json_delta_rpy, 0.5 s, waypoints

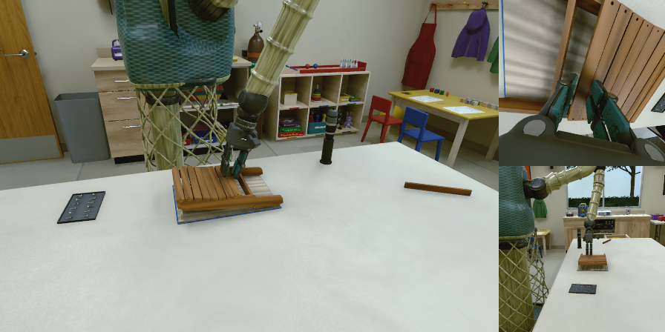R 36 -592 77, -30 1 -95, -95 1 30, 28. Base. Camera -166 -1422 517, 27 85 -45, 96 -30 2

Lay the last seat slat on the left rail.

{"arm": {"position": {"x": 46.9, "y": -6.1, "z": 38.7}, "rotation": {"roll": -1.3, "pitch": -0.7, "yaw": -4.6}, "grip": 0.14}}
